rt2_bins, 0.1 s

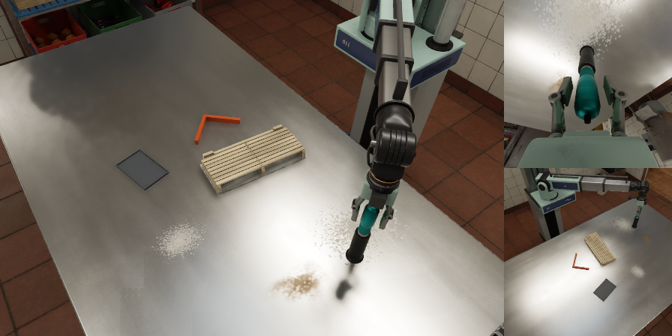R 652 525 171, 5 4 -100, -57 82 0, 54. Base. Camera 1203 821 987, -38 -54 -75, -81 58 0

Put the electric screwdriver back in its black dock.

0 128 128 130 128 128 128 112 128 128 128
